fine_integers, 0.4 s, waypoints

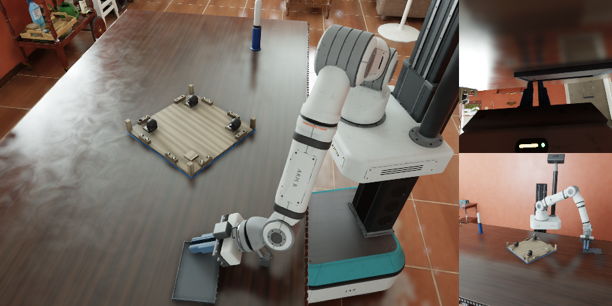R 607 340 22, 81 -30 -50, 34 94 0, 9. Base. Camera 612 829 776, -13 -72 -68, -99 17 0
60681,34014,2192,3669,20710,-2088,943,0,0,0

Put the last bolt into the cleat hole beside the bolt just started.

60619,34118,1920,3671,20710,-2083,972,0,1,-4
